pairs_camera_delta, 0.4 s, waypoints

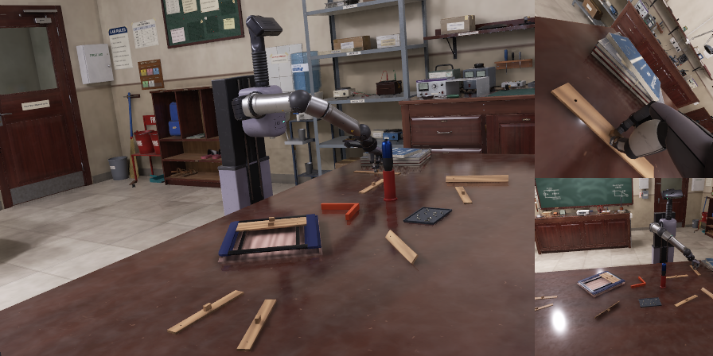R 466 -37 2428, 12 97 21, 71 -23 67, 0, tips 13 31 104, 14 46 105, 5 38 53, -8 35 48. Base. Camera 526, -11 -97 -20

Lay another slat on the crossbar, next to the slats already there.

position x=-1 y=-11 z=-3 rotation rx=-0.1 ry=-0.1 rz=+0.0 grip=+1 thumb thumb_x=+2 thumb_y=+10 thumb_z=-3 index index_x=+1 index_y=-9 index_z=-3 middle middle_x=+0 middle_y=+0 middle_z=+0 ring ring_x=-1 ring_y=+1 ring_z=-1 | base forward=+0 left=+0 turn_left=+0.0
